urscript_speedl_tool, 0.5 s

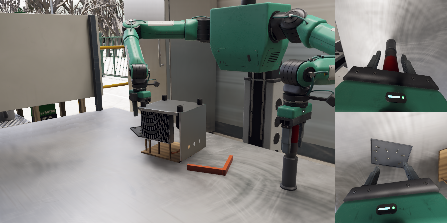R -137 353 1385, 0 100 0, 67 0 -75, 70. L 348 308 812, 0 100 0, -74 0 -67, 59. Camera 438, -1 24 97, 100 3 0

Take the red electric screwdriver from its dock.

speedl(in_tool([0.000, 0.000, 0.000, 0.00, 0.00, 0.00]), a=5) # right
rq_move(92) # right
speedl(in_tool([0.001, 0.001, 0.009, 0.00, 0.00, 0.00]), a=5) # left
rq_move(117) # left
